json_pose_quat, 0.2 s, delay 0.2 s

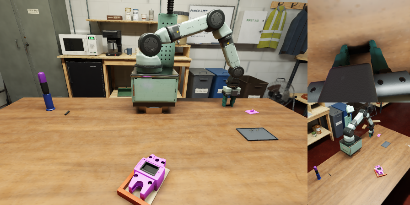R -17 501 776, 0 0 -100, 3 -100 0, 43. Camera 877 -56 1187, -91 6 -41, 5 100 3
{"arm": {"position": [-0.017, 0.501, 0.776], "rotation": [0.001, -1.000, -0.014, 0.002], "gripper": 0.043}}

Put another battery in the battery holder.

{"arm": {"position": [0.001, 0.482, 0.799], "rotation": [0.001, -1.000, -0.010, 0.002], "gripper": 0.035}}
